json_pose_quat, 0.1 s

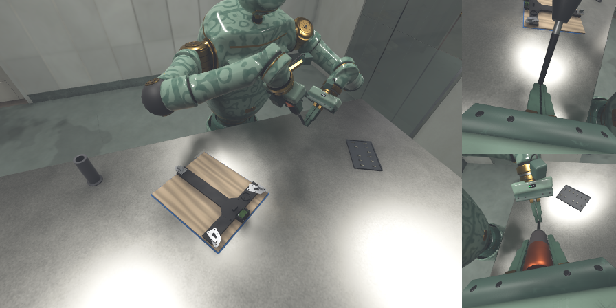R 491 -76 218, -8 59 -80, 98 19 4, 36. L 478 29 98, 9 -67 -74, -99 -14 0, 2. Base. Camera 911 -542 643, -59 34 -73, 50 87 0
{"right": {"position": [0.491, -0.076, 0.218], "rotation": [0.227, -0.601, -0.736, -0.215], "gripper": 0.036}, "left": {"position": [0.478, 0.029, 0.098], "rotation": [0.239, 0.703, -0.612, 0.272], "gripper": 0.002}, "base": [0.000, 0.000, 0.000]}

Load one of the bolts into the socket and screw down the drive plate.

{"right": {"position": [0.490, -0.075, 0.220], "rotation": [0.253, -0.699, -0.645, -0.178], "gripper": 0.026}, "left": {"position": [0.477, 0.029, 0.099], "rotation": [0.240, 0.703, -0.611, 0.274], "gripper": 0.000}}
